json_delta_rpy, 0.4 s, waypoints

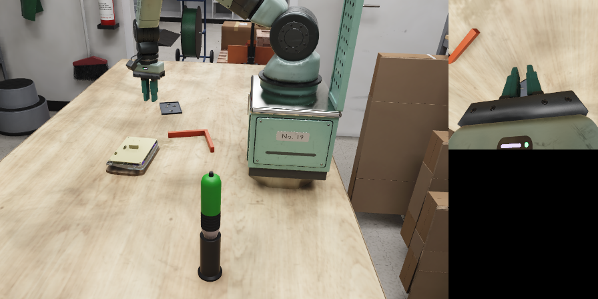R 439 -277 98, 0 1 -100, 98 -19 0, 18. Camera 110 936 563, 5 -88 -47, -100 -7 3

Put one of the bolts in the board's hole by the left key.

{"arm": {"position": {"x": -5.2, "y": -98.7, "z": -1.3}, "rotation": {"roll": 0.0, "pitch": 0.2, "yaw": -30.3}}}
